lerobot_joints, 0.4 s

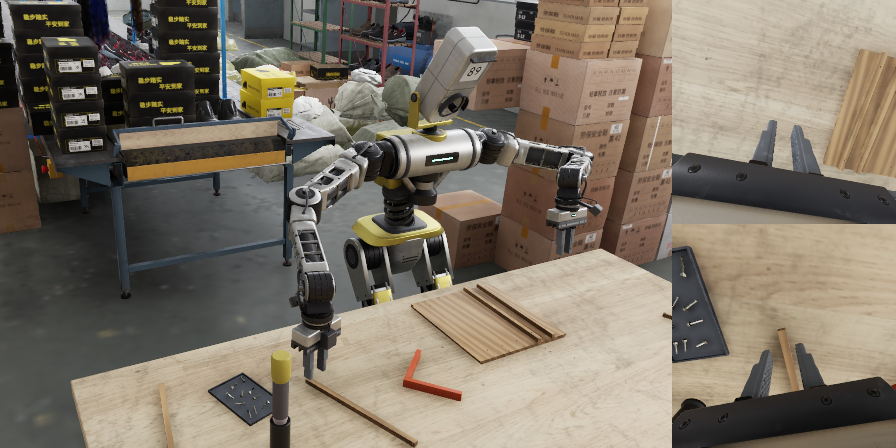R joints 71 64 -83 48 91 -77 -37, 456 -573 48, -1 0 -100, -36 93 1, 32. L joints 67 66 -67 126 77 -92 57, 381 257 150, 14 -1 -99, 0 -100 1, 21. Torso joints 374. Base. Camera 1479 -1127 897, -80 46 -39, 48 88 5
{"right_j1.pos": 71.1, "right_j2.pos": 63.6, "right_j3.pos": -83.2, "right_j4.pos": 48.5, "right_j5.pos": 90.5, "right_j6.pos": -77.2, "right_j7.pos": -36.5, "right_grip.pos": 29, "left_j1.pos": 67.4, "left_j2.pos": 66.4, "left_j3.pos": -66.6, "left_j4.pos": 125.7, "left_j5.pos": 77.2, "left_j6.pos": -92.3, "left_j7.pos": 56.5, "left_grip.pos": 19, "t1.pos": 374.4, "forward.pos": 0.0, "left.pos": 0.0, "turn_left.pos": 0.0}

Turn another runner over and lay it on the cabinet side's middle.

{"right_j1.pos": 67.2, "right_j2.pos": 61.1, "right_j3.pos": -82.7, "right_j4.pos": 44.9, "right_j5.pos": 91.4, "right_j6.pos": -73.5, "right_j7.pos": -37.9, "right_grip.pos": 23, "left_j1.pos": 67.4, "left_j2.pos": 66.4, "left_j3.pos": -66.6, "left_j4.pos": 125.7, "left_j5.pos": 77.2, "left_j6.pos": -92.3, "left_j7.pos": 56.5, "left_grip.pos": 19, "t1.pos": 374.4, "forward.pos": 0.0, "left.pos": 0.0, "turn_left.pos": 0.0}
